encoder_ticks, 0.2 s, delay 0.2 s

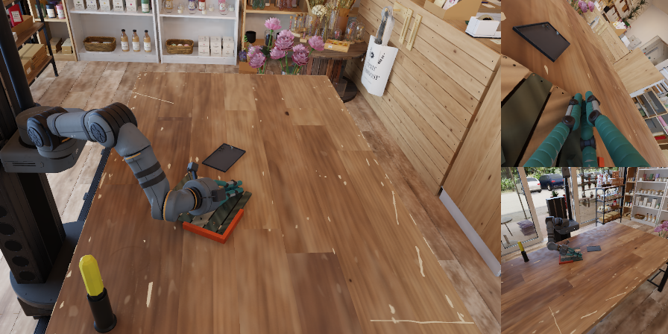R joints 54 -18 61 88 62 81 -79, 686 -167 28, 64 68 -36, 24 26 93, 9. Torso joints 585. Base. Camera 624 -1090 802, 9 80 -60, 100 -6 6
2659,1838,2737,3044,2756,2966,1153,9,585,0,0,2048

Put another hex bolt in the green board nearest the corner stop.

2657,1838,2737,3044,2757,2965,1153,15,585,0,0,2048
